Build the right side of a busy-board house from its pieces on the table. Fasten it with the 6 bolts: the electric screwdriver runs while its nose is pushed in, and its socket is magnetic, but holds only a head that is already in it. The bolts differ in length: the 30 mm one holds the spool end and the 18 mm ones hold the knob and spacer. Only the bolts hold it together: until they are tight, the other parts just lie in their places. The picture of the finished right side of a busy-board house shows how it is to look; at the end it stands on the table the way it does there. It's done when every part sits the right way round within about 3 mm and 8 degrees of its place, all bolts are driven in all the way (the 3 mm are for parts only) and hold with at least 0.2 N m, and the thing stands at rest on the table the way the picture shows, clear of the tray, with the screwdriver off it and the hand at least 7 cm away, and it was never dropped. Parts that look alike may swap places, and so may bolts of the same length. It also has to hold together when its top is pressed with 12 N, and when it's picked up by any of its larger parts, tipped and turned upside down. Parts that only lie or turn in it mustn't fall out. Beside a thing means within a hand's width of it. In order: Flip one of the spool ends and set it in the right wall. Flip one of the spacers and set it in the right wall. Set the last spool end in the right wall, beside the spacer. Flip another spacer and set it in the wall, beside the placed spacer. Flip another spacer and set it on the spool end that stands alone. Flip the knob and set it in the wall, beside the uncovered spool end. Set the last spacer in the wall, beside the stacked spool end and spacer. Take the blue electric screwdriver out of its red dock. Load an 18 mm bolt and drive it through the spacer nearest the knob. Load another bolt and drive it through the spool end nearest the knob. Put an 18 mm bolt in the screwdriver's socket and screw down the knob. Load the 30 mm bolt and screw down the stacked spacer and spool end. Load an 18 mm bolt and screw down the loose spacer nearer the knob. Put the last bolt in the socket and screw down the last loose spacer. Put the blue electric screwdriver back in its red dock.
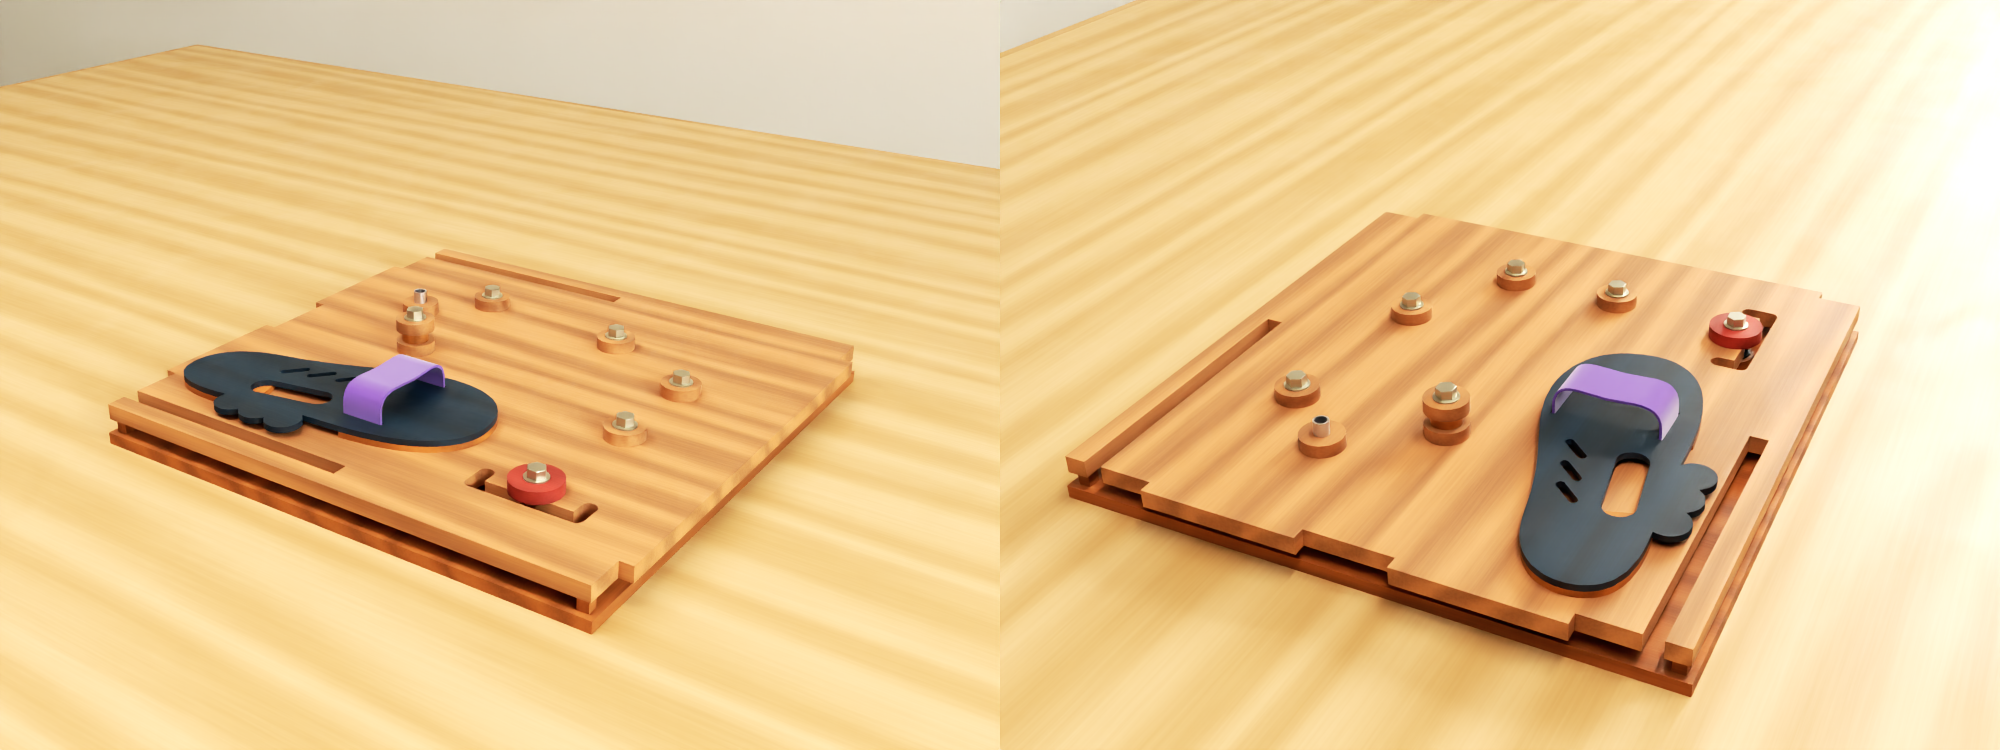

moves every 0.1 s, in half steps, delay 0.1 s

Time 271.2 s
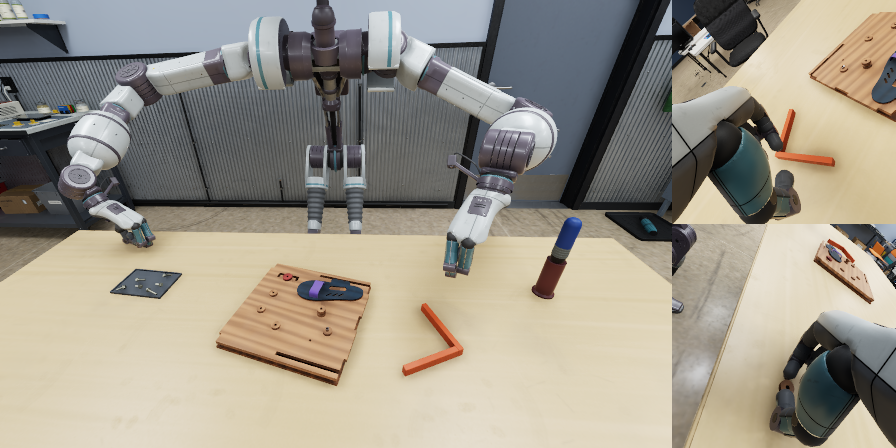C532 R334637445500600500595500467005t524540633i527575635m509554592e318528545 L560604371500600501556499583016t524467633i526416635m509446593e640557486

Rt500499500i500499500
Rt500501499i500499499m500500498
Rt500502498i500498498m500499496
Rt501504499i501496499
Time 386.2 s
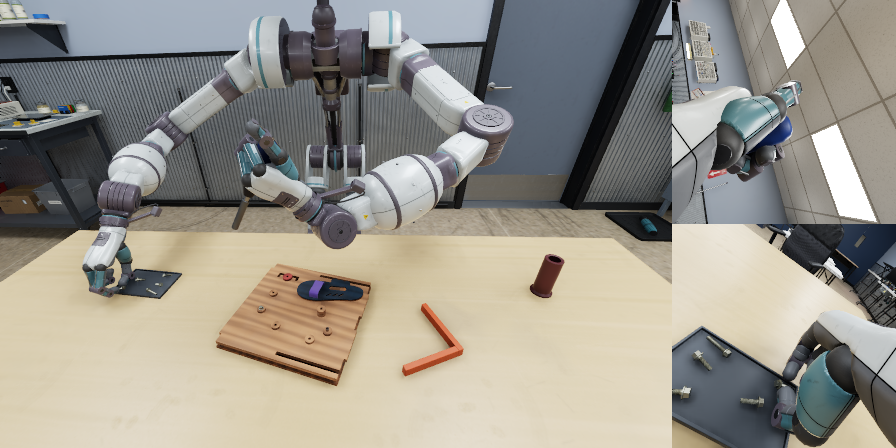C532 R349637394499599485489485402001t524543633i527574634m508554593e333569539 L457532383452428550550524583000t586383598i531457589m507458575e587553435

hold
hold
hold
Ri499503502
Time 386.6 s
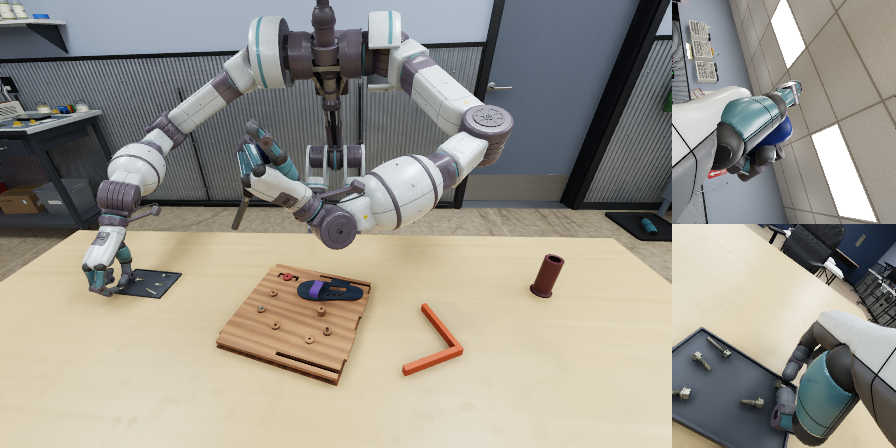C532 R349636394499599486489486402001t524542634i527573635m508554593e332569539 L457532383452428550550524583000t586383598i531457589m507458575e587553435

hold
Ri499503502
R500504502t500504500i500498501
Rt500506500i501495501
Ri501495500
R500506500t500504500i501495500
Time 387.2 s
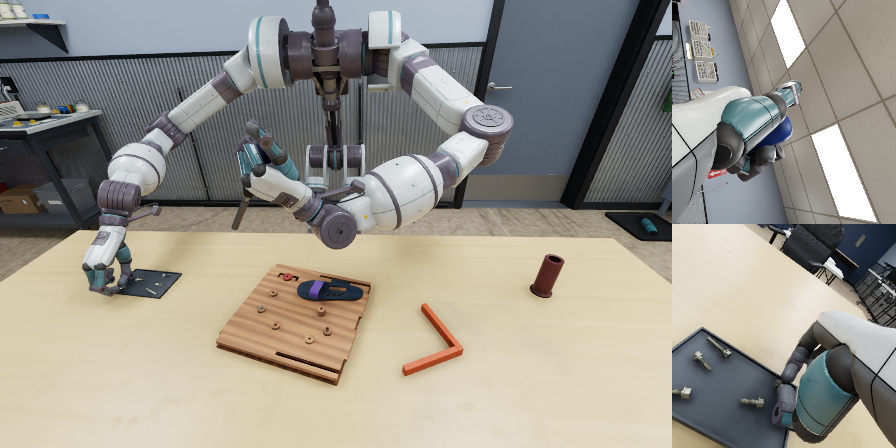C532 R349636394499599486489486402000t524547634i528569635m508554593e332569539 L457532383452428550550524583000t586383598i531457589m507458575e587553435

R500508500t500504500i500496500
hold
R500512502t500501498i500499499
Rt501503497i501497498m501500497
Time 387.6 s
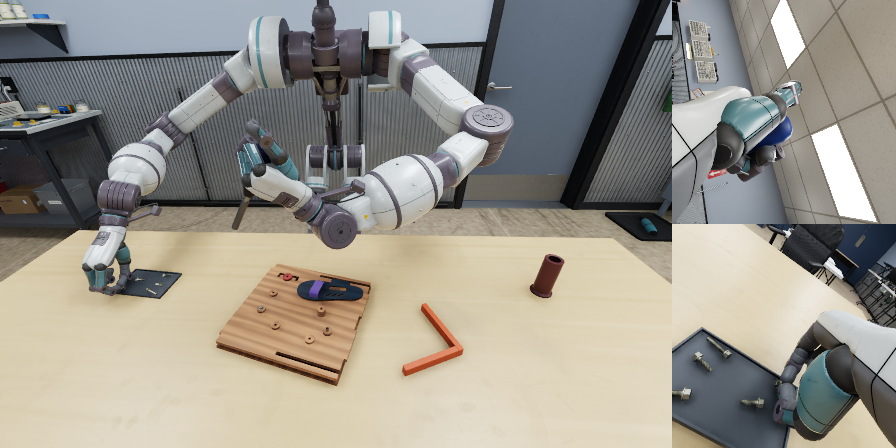C532 R349636394499599485489485402000t524548634i528568635m508554593e333569539 L457532383452428550550524583000t586383598i531457589m507458575e587553435

Rt501505496i501495497m501499496
R500512500m500500496
Ri500496499m500500496
R500512502m500500496
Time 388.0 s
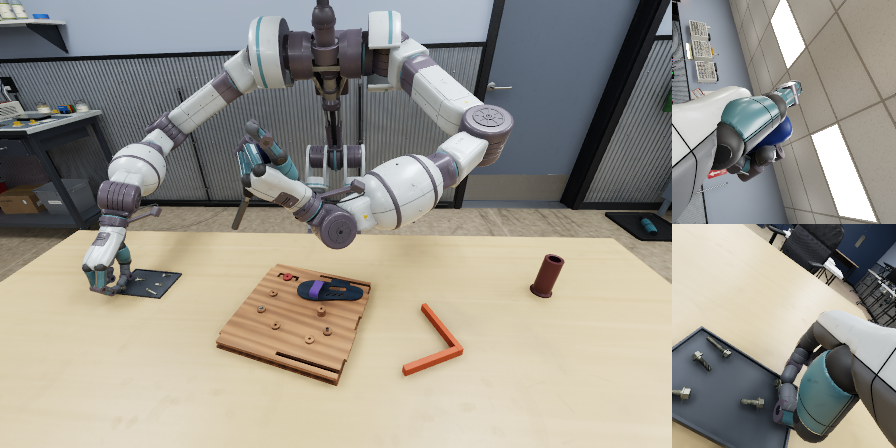C532 R349636394499599485489485402000t524547633i528567634m509554588e333569539 L457532383452428550550524583000t586383598i531457589m507458575e587553435

Rm500500496
R500514502m500500496
Rm500500496
Rm500500496
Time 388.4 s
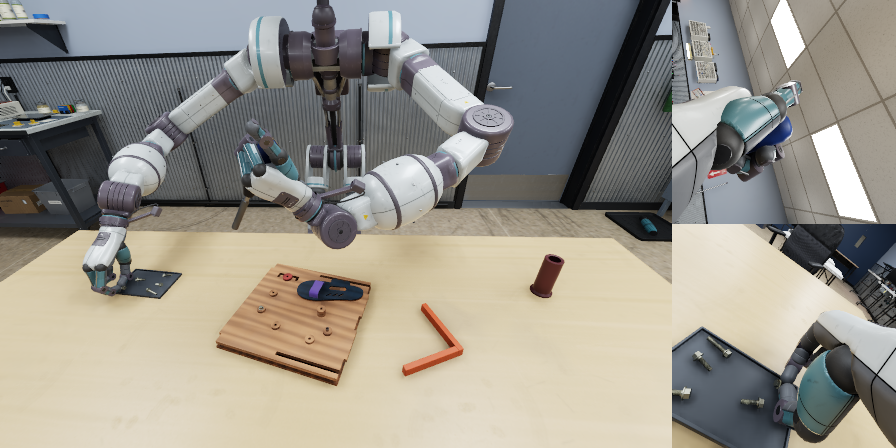C532 R349636394499599485489485402000t524547633i528567634m509554582e333569539 L457532383452428550550524583000t586383598i531457589m507458575e587553435

Rm500501497
hold
Rm500501499
Rm500501499
hold
Re520534505
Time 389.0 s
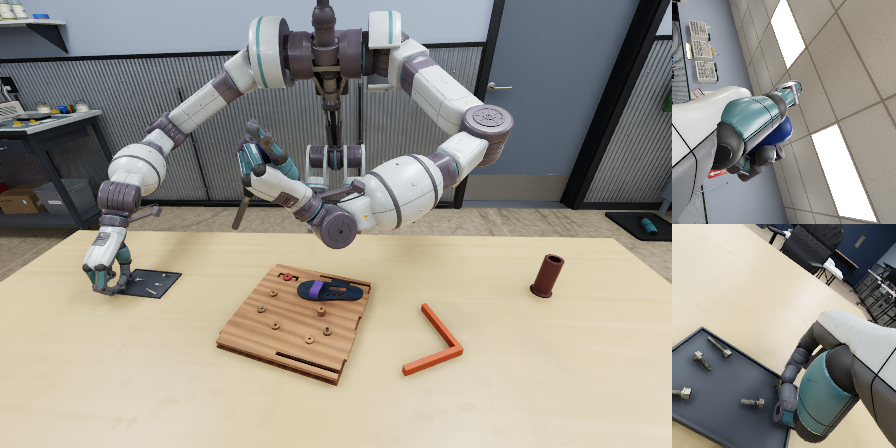C532 R349636394499599485489485402000t524547633i528567634m509556579e333569539 L457532383452428550550524583000t586383598i531457589m507458575e587553435

R500512500i500497500
R500506502t501505498
R500500502i500498500
R500492500
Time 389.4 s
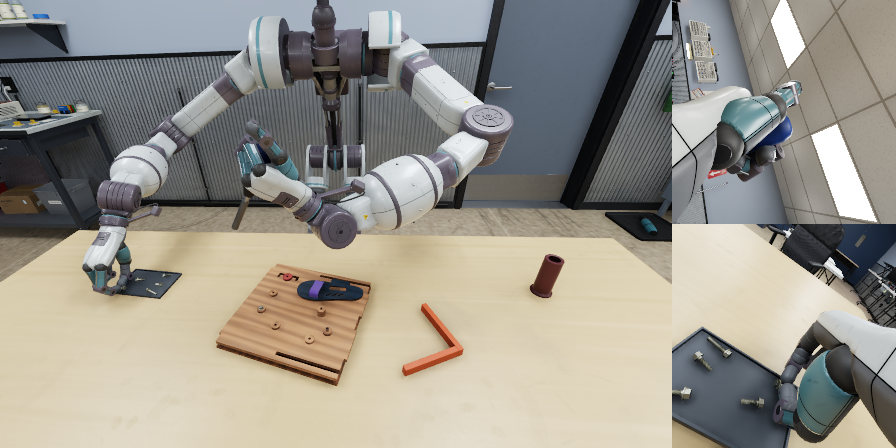C532 R350636394499599486489486402000t524548633i528567635m509556579e335572540 L457532383452428550550524583000t586383598i531457589m507458575e587553435

R500480500t501503498
R500470500t501502499i501497499m500500501
R500474500
R500486500
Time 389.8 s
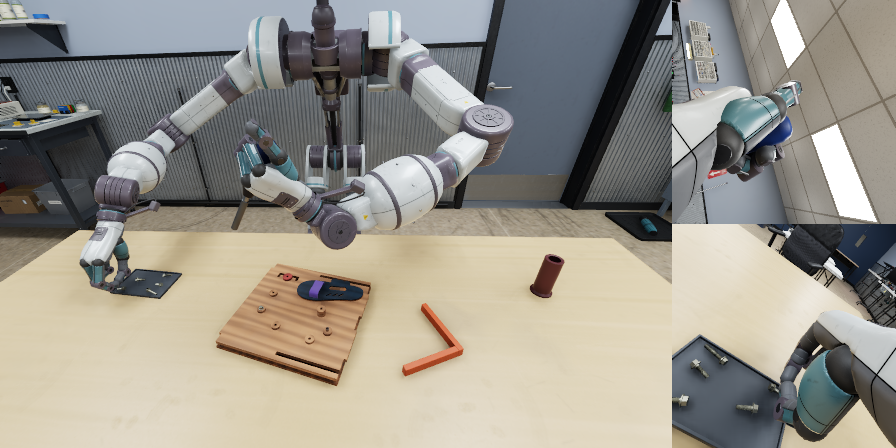C532 R350631394499599486489486402000t524549632i528566635m509556579e333570540 L457532383452428550550524583000t586383598i531457589m507458575e587552435

Ri500498499
Rt500502499m500500501
hold
hold
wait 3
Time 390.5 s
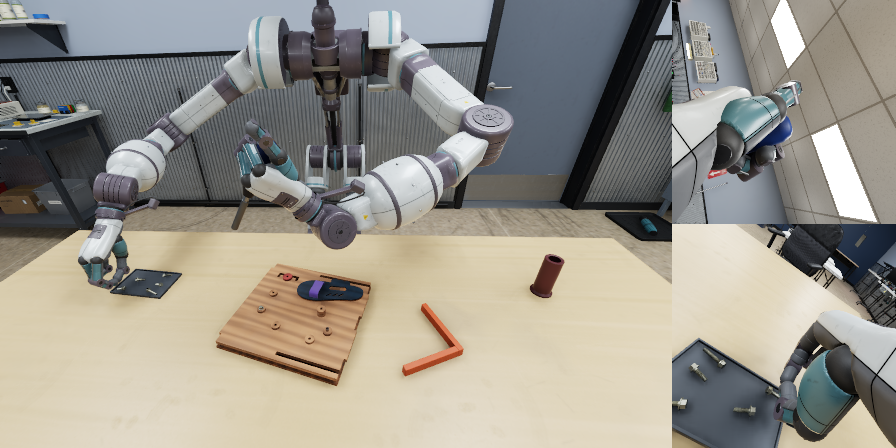C532 R350631394499599486489486402000t524549632i528566635m509556580e333570540 L457532383452428550550524583000t586383598i531457589m507458575e587552435

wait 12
R500496500t500503499i500497499
R500482500t501504499i501496498
R502462500m500500499
R512440497500500496500t501504498i501496498
R526430496501498490500m500500499
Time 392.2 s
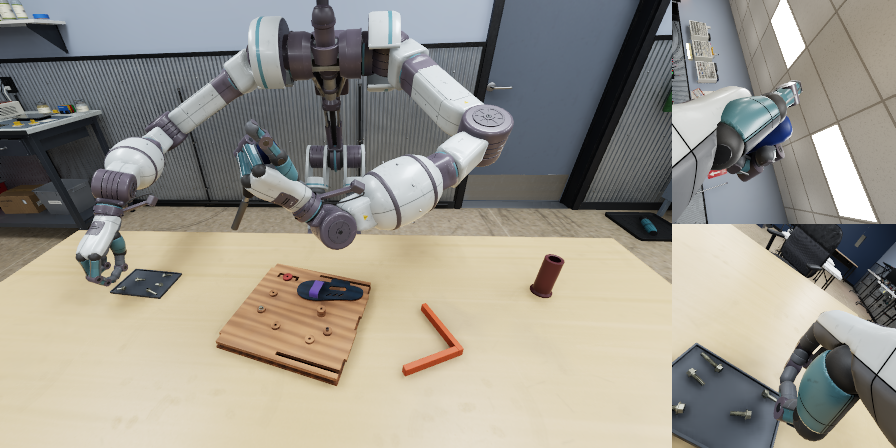C532 R350625393499599486488486402000t524550632i528566635m509556580e331567540 L457532383452428550550524583000t586383598i531457589m507458575e587553435

R547442491505496480500m500500499
R567462485506496470500
R579474482508496465500
R581476480507496463500
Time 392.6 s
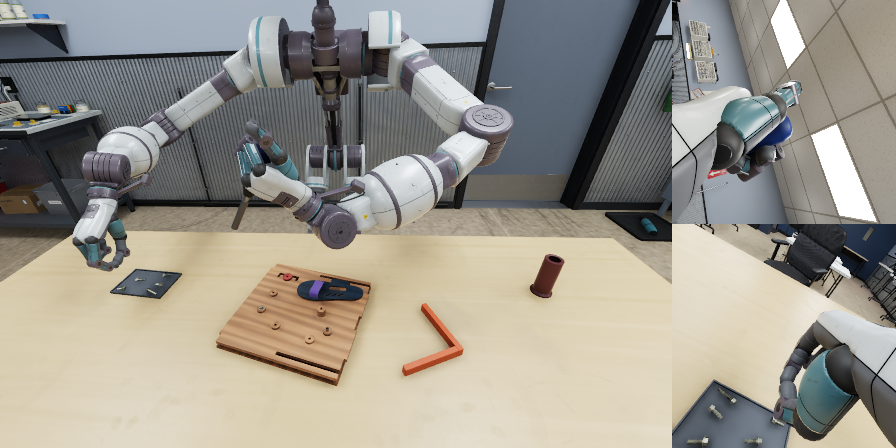C532 R362614391516598489489491401000t524550632i528566635m509556579e332567534 L457532383452428550550524583000t586383598i531457589m507458575e587553435

R581476482505496464500
R581476482506496466500
R581476482506494466500
R581476478505494464500
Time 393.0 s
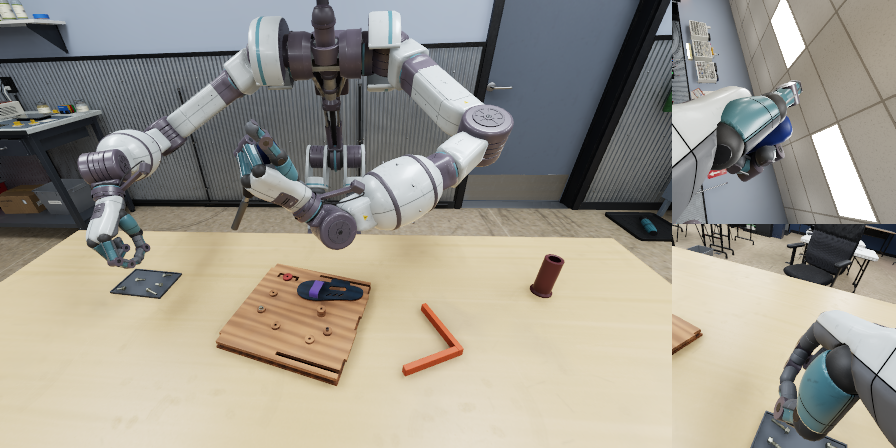C532 R381608387541591494490498400000t524550632i528566635m509556579e337574527 L457532383452428550550524583000t586383598i531457589m507458575e587553435

R579480478505496464500
R579480480505496464500
R581478482506496466500
R583478484506496466500
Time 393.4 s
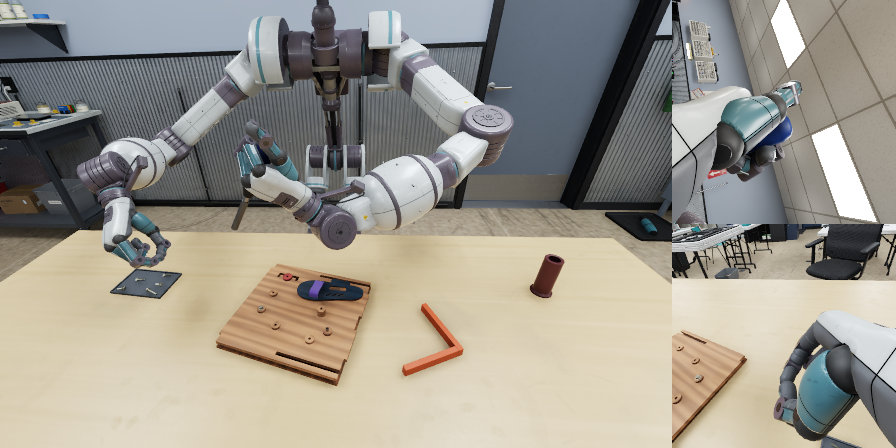C532 R400603383564577500494504400000t524550632i528566635m509556579e344582519 L457532383452428550550524583000t586383598i531457589m507458575e587553435

R583480482505496464500
R581482482505496464500
R579482482506496466500
R579482480506496466500
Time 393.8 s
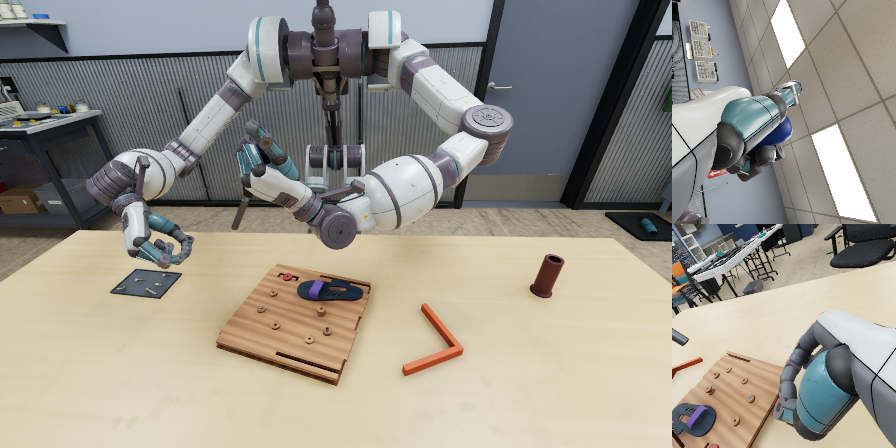C532 R419598380582557505499510401000t524550632i528566635m509556579e355591512 L457532383452428550550524583000t586383598i531457589m507458575e587553435

R581478480504496466500
R579476482504496470500
R563468487502498478500
R544460493501500488500
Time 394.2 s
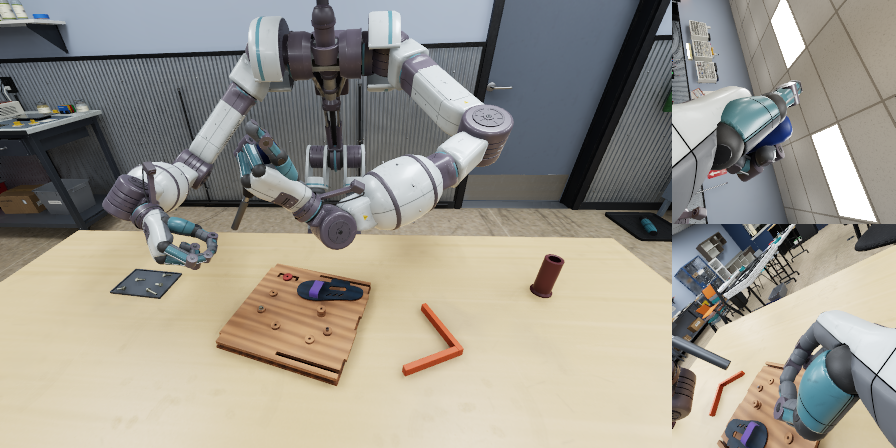C532 R436592376593537510506513401000t524550632i528566635m509556579e365598506 L457532383452428550550524583000t586383598i531457589m507458575e587553435

R528460498
R520468501
R510484501
hold
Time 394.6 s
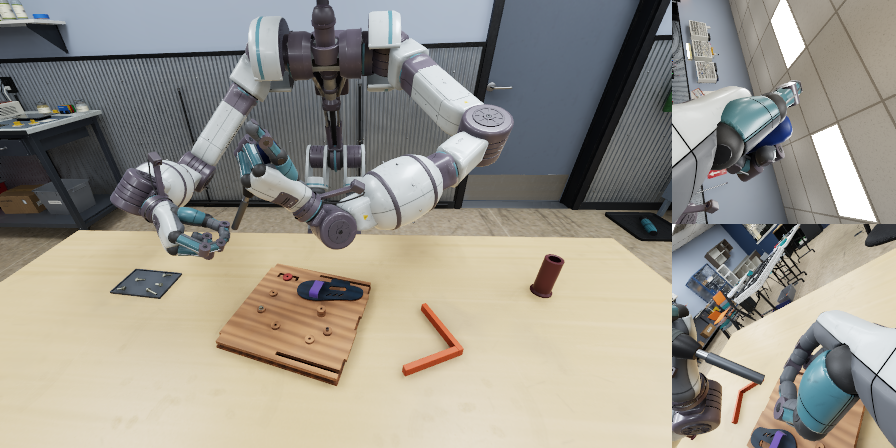C532 R442584375594534510506513401000t524550632i528566635m509556579e366597503 L457532383452428550550524583000t586383598i531457589m507458575e587553435

hold
hold
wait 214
R492498499i500497498m500500501
R474498498t500499499i500501499m500499505 L498494502498498500500
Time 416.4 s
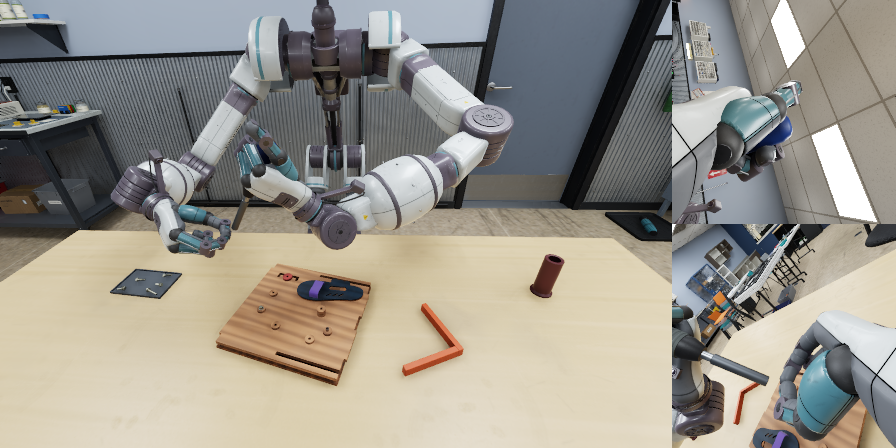C532 R442584375594534510506513401000t524550632i528566635m509556579e366597503 L457532383452428550550524583000t586383598i531457589m507458575e587553435

R456498501498496500500t500494500i499506500m500501509 L498492502498498502500
R445502510492488499500t500493501i499508501m500499511
R445506520486480499500m500499509
R458508527482474499500t500497501
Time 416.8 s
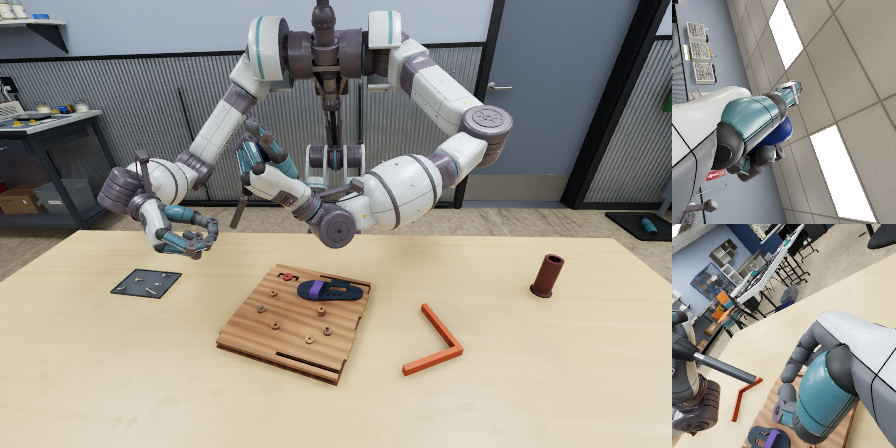C532 R432584376593534514511509401000t524544633i527573635m509555590e364596504 L457531383452428550549525583000t586383598i531457589m507458575e586553435

R468506532480470499500
R472506534478468498500
R472506532478468498500
R474508532478468500500
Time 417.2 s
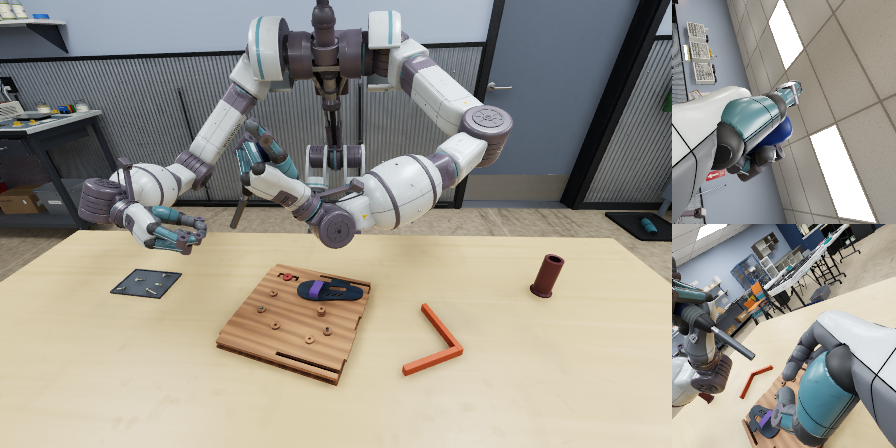C532 R425586384589536528532493406001t524542633i527574636m509554593e365596503 L457531383452428550549525583000t586383598i531457589m507458575e586553435

R474506532480468499500
R476508532480468499500
R476508532480468499500
R474506530480468499500
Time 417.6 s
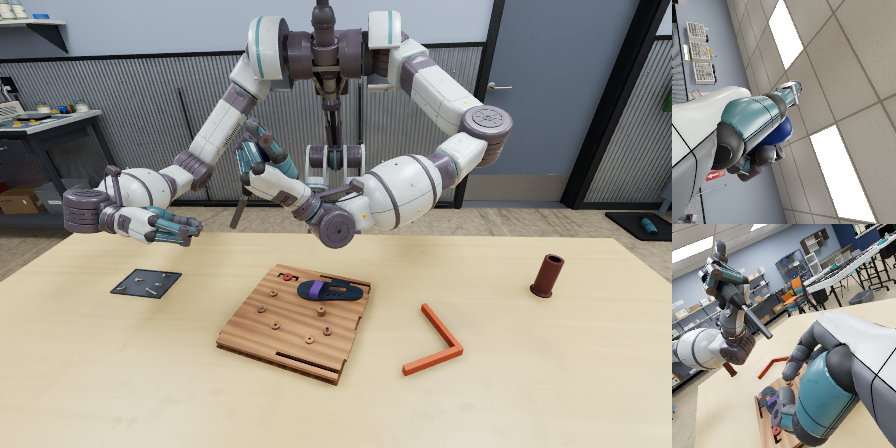C532 R419588392581541541552478418001t524542633i527574636m509554593e366594499 L457531383452428550549525583000t586383598i531457589m507458575e586553435

R474504530480468499500
R474506532478468500500
R472508534478468500500
R472508534480468499500e489478481
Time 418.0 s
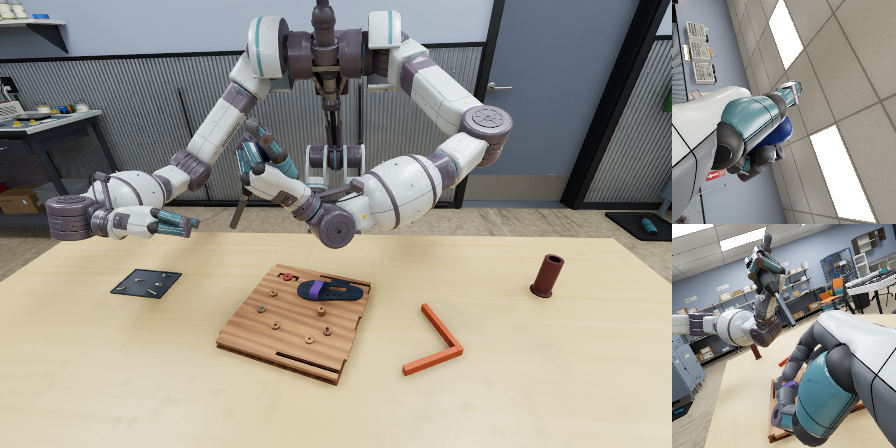C532 R413590399571548551569466436001t524542633i527574636m509554593e366592495 L457531383452428550549525583000t586383598i531457589m507458575e586553435

R474506534480468499500e475468484
R474504534480468499500e469462486
R475506536480468499500e471464490
R472506534480470501500e471464490
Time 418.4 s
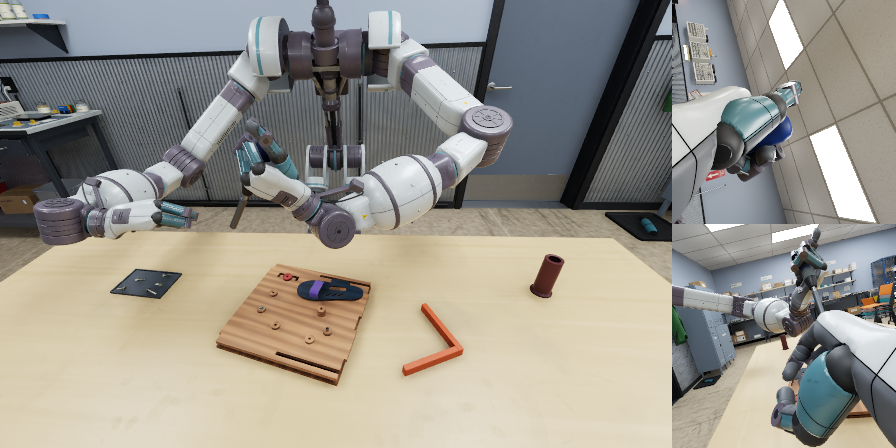C532 R406591407559556557580456460001t524542633i527574636m509554593e360585493 L457531383452428550549525583000t586383598i531457589m507458575e586553435

R472508534478470502500e471464492
R474506534478468500500e471464492
R474508534480468499500e471462494
R476508530480468499500e467452492
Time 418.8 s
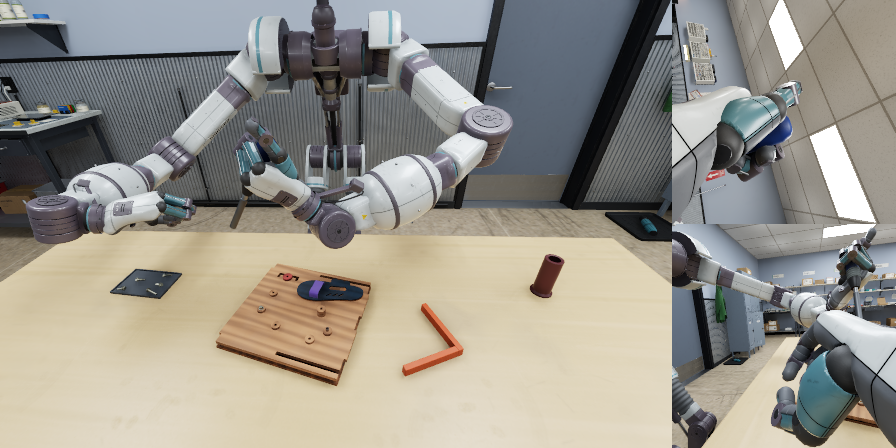C532 R400593414546566559586451487001t524542633i527574636m509554593e353578492 L457531383452428550549525583000t586383598i531457589m507458575e586553435

R476508524478470500500e459434491
R475510520478470502500e455420485
R473512514480470501500e460416479
R474514506480470499500e470416472
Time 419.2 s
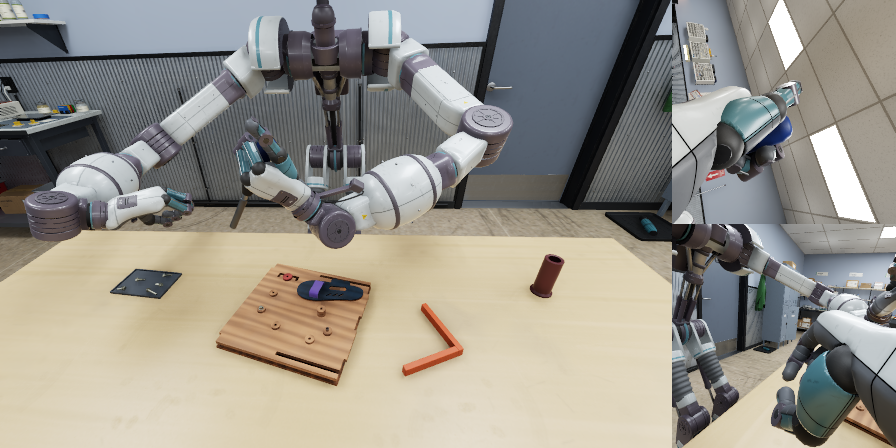C532 R394596419533575557586451515001t524542633i527574636m509554593e345562489 L457531383452428550549525583000t586383598i531457589m507458575e586553435

R474516496478470500500e479418465
R473516490478470500500e489422461
R473518486478470500500e497428460
R471520482478470500500e503438462
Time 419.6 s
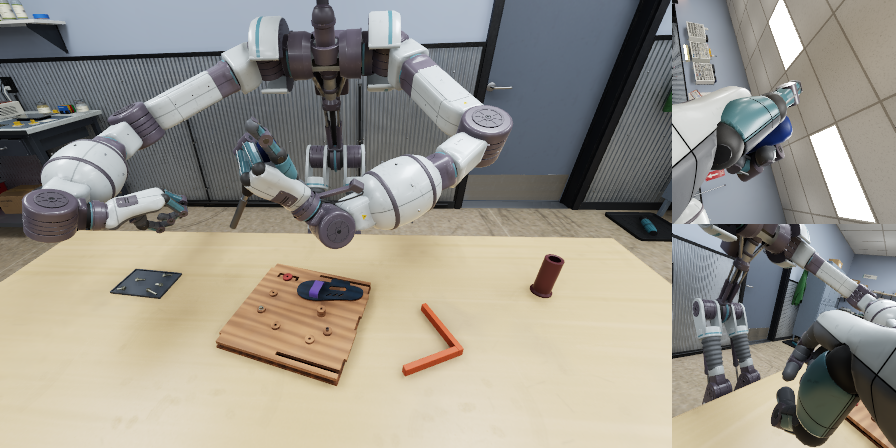C532 R388600418522583551579454541001t524542633i527574636m509554593e342545481 L457531383452428550549525583000t586383598i531457589m507458575e586553435

R470524480478470502500e508450465
R470524480478470502500e508460469
R472520480478470500500e508468475
R472520478478470500500e509474479
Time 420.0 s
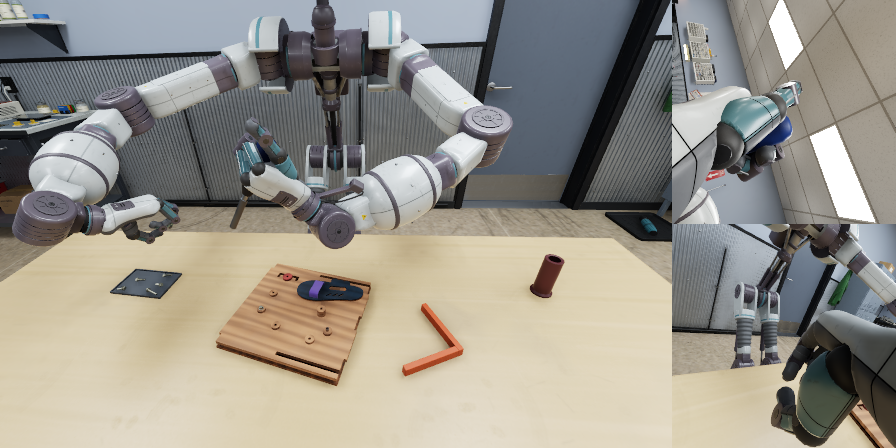C532 R380606414513591540567462564001t524542633i527574636m509554593e344536474 L457531383452428550549525583000t586383598i531457589m507458575e586553435

R472520478478470502500e509472481
R472524480478470502500e505472486
R470524480478470500500e501474490
R471524482478470500500
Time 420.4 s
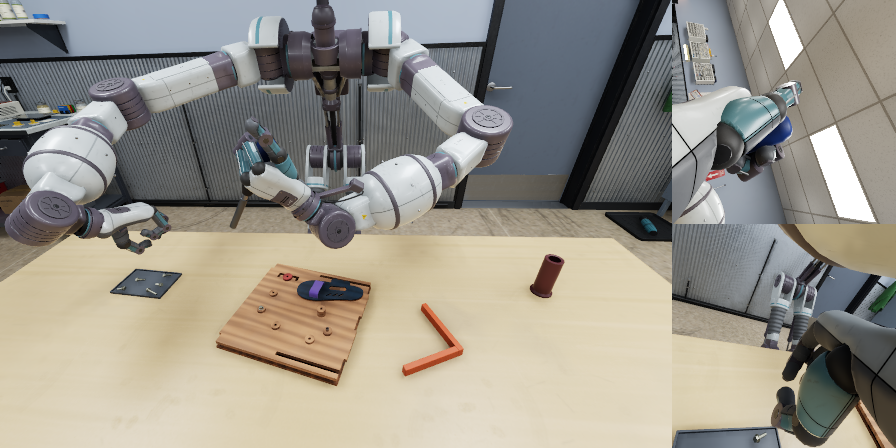C532 R374611408506596527550474583001t524542633i527574636m509554593e345531471 L457531383452428550549525583000t586383598i531457589m507458575e586553435

R470522480476470500500
R470526480476470502500
R475538484480474501500
R485560489486482501500e506514498
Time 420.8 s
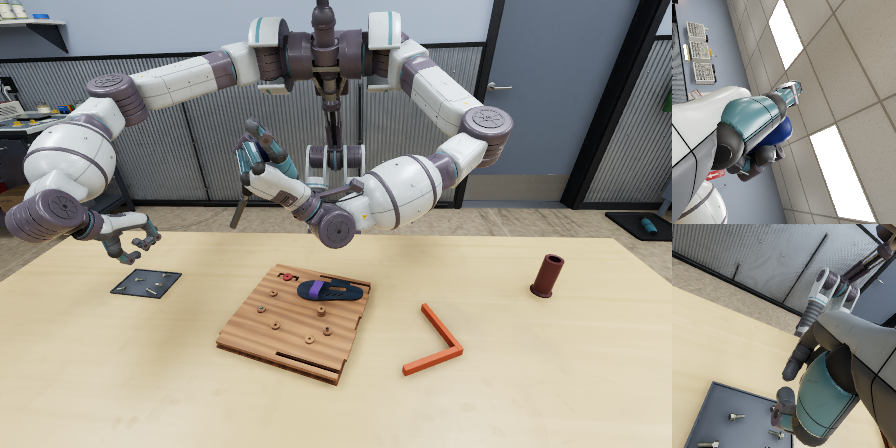C532 R367617403502599511530488595001t524542633i527574636m509554593e344531472 L457531383452428550549525583000t586383598i531457589m507458575e587553435

R492570495492490501500
R498556496496494500500
R498536498
hold
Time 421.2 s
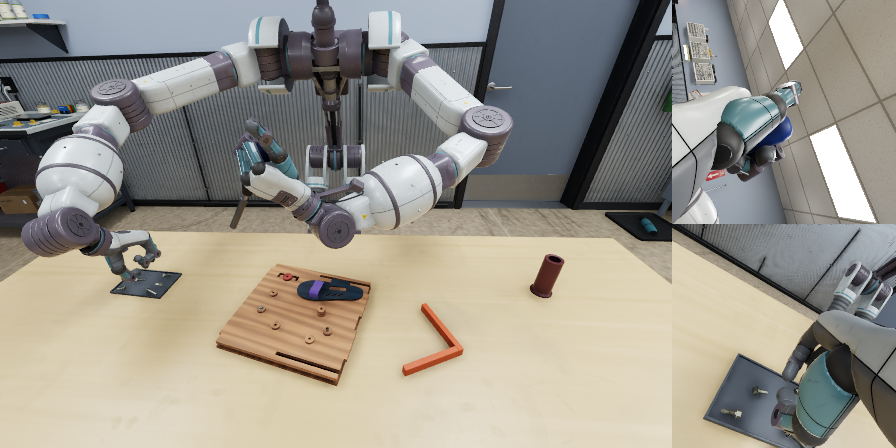C532 R365630402502600507522493597001t524542633i527574636m509554593e347535470 L457531383452428550549525583000t586383598i531457589m507458575e587553435

R500502502
hold
hold
hold
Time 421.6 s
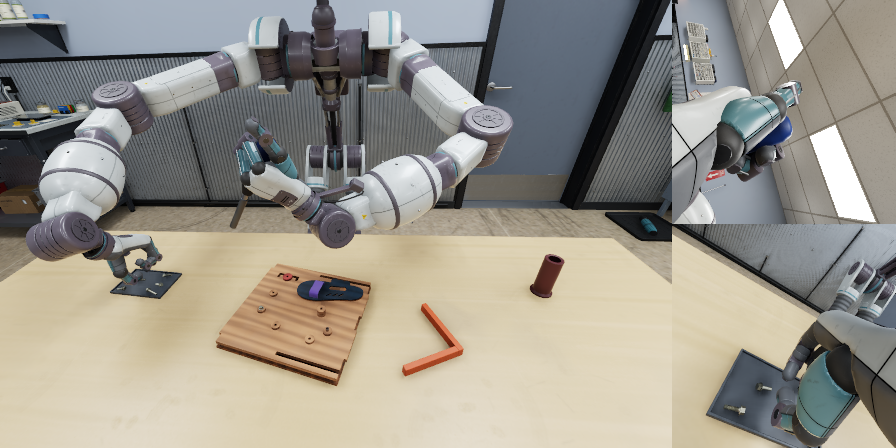C532 R365631402501600507522493597001t524542633i527574636m509554593e347536470 L457531383452428550549525583000t586383598i531457589m507458575e586553435

hold
hold
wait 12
R496502500
R490506503
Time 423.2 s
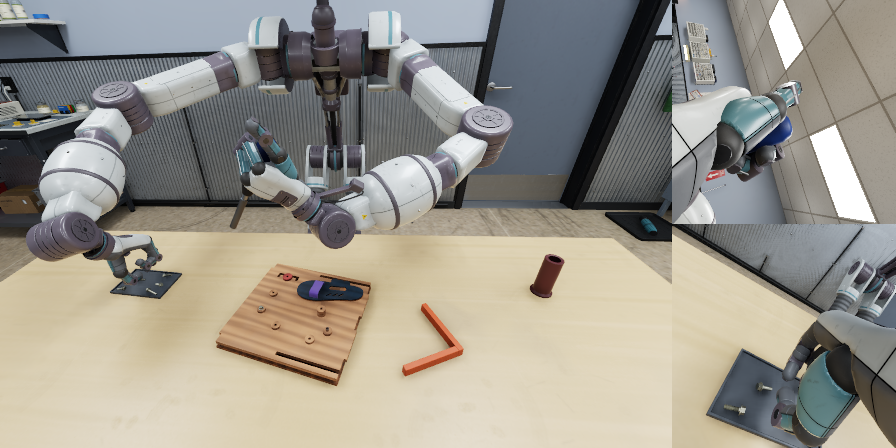C532 R365631402501600507522493597001t524542633i527574636m509554593e347536470 L457531383452428550549525583000t586383598i531457589m507458575e586553435

R490508503
R490508503
R490506503
R492506503
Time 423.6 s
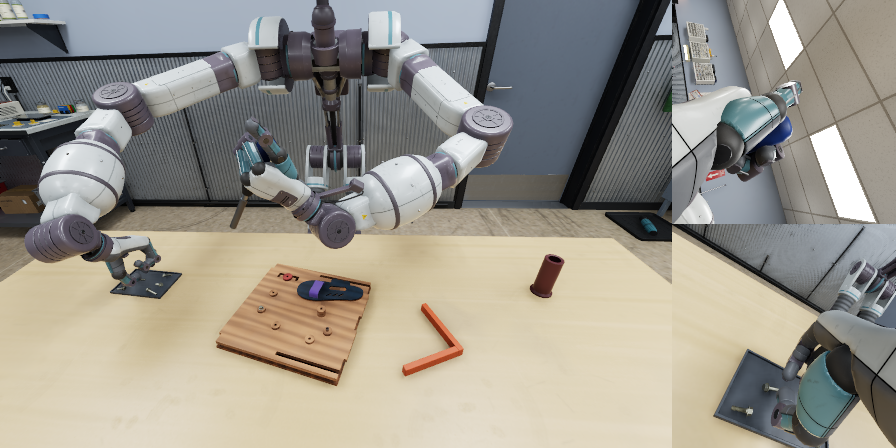C532 R363633402502600507522493597001t524542633i527574636m509554593e347536471 L457531383452428550549525583000t586383598i531457589m507458575e586553435

R492506501
R494508500
R496510500
R498510502
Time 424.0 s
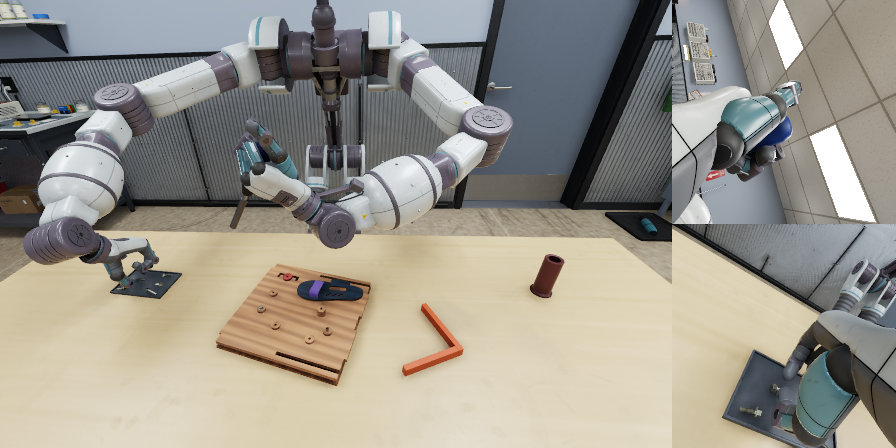C532 R361634403501600507522493597001t524542633i527574636m509554593e347537471 L457531383452428550549525583000t586383598i531457589m507458575e587553435

R500508502
R500508500
R500508500e506498494
R500508500
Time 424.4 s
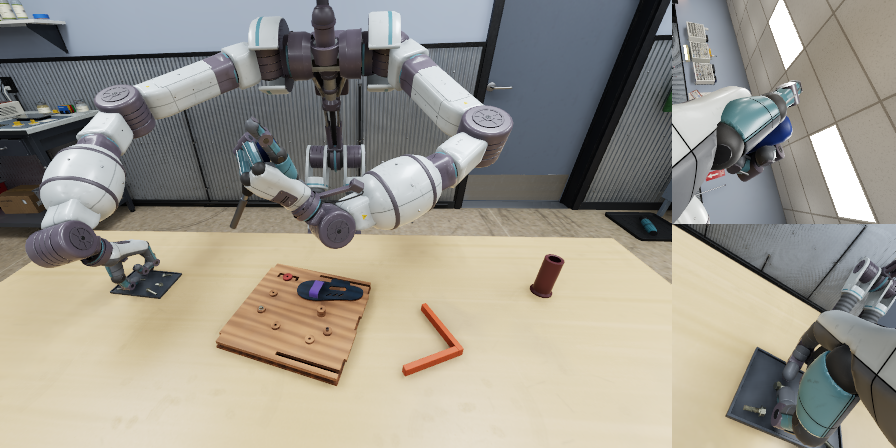C532 R361636403501600507522493597001t524542633i527574636m509554593e348538470 L457531383452428550549525583000t586383598i531457589m507458575e586553435

R500506498
R500508500
R500510500
hold
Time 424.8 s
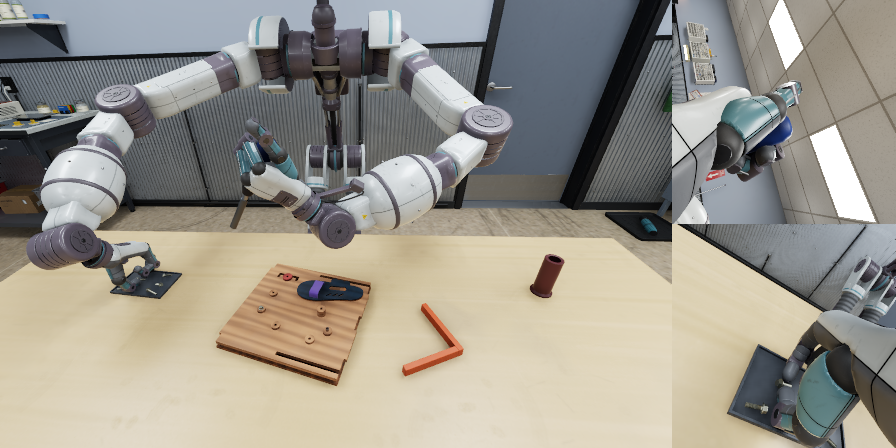C532 R361637402501600506522493597001t525543633i527574635m509554593e348538470 L457531383452428550549525583000t586383598i531457589m507458575e586553435

R498510502
Rt499499501
hold
Rt499499502i499501501
hold
R500510502t499503501i500497501
Rt500504501i501496501
Ri501495501
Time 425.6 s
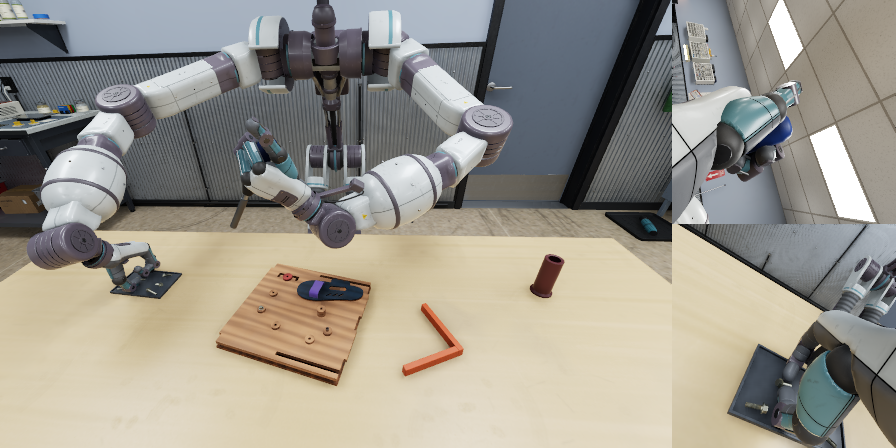C532 R361637402501600506522494597000t524546633i527571635m509554593e348538470 L457531383452428550549525583000t586383598i531457589m507458575e586553435

Rt500503501i500496501
R498512500t500503501i500496501
Ri500496501
Rt500499500i500499500
